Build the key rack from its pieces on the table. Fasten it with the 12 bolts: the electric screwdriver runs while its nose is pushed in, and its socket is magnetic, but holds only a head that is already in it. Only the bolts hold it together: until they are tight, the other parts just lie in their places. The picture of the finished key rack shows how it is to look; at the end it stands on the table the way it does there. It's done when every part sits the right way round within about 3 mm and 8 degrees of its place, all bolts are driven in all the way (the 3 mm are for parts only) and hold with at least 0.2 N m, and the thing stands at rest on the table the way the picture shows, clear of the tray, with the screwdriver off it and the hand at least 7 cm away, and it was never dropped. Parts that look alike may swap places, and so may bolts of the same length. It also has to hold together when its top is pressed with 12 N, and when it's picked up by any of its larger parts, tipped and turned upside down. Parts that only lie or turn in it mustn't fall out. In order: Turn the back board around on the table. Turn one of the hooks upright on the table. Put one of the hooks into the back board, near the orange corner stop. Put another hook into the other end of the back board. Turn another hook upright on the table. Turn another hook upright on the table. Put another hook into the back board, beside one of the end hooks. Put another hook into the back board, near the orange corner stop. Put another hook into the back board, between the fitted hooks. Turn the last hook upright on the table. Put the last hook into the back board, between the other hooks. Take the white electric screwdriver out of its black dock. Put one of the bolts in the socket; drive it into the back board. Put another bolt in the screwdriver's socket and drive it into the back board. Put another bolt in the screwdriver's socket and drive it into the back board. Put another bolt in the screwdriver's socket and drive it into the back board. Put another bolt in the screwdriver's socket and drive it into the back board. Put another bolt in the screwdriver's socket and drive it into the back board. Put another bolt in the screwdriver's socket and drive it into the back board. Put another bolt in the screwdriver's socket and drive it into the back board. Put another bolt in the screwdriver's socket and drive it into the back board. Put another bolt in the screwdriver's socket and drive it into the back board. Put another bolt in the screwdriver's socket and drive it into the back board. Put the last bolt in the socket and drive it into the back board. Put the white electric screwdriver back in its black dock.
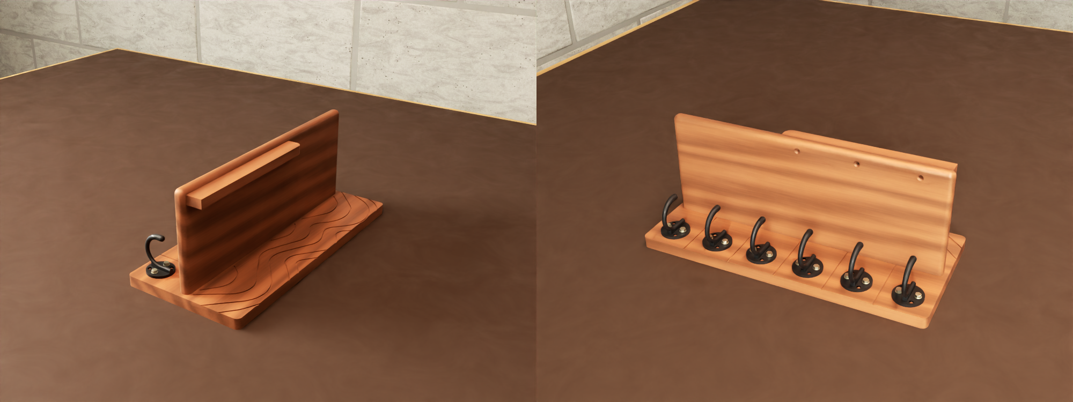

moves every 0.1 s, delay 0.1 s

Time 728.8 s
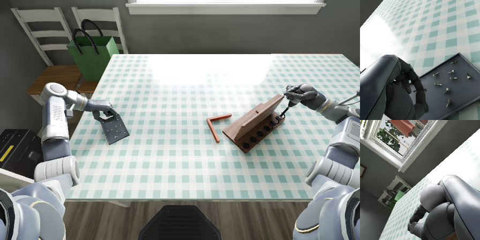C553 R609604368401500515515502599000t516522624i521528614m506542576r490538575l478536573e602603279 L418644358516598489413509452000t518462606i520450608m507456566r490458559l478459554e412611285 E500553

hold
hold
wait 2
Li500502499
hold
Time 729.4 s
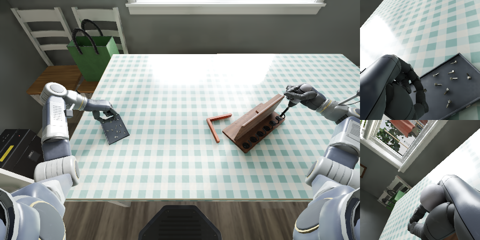C553 R609604368401500515515502599000t516522624i521528614m506542576r490538575l478536573e602603279 L418643358516598489413509452000t518462606i520450608m507456566r490458559l478459554e412611285 E500553

hold
hold
hold
hold
hold
hold
Ri504483484
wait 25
R499496499 L500499498
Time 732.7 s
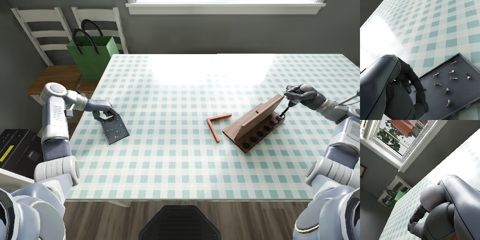C553 R609604368401500515515502599000t516522624i521528614m506542576r490538575l478536573e602603279 L418643358516598489413509452000t518462606i519450608m507456566r490458559l478459554e412611285 E500553

R500490499 L501494498500499500500
R501482499 L504489497499497500500
R501475497 L514485494495493500500
R501473494 L525484490492488501500
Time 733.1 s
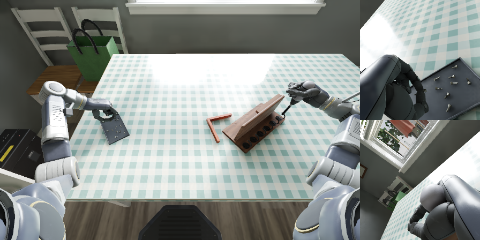C553 R610599368401500515515502599000t516522624i521528614m506542576r490538575l478536573e602603278 L420640357516598488414508449000t518462606i519450608m507456566r490458559l478459554e412611284 E500553

R500475488497502500500 L534485488489483501500
R496478483494505500500 L540487488486480499500
R484481484491507501500e491523476 L541488487486479498500
R473482489489509503500 L540489485486479497500
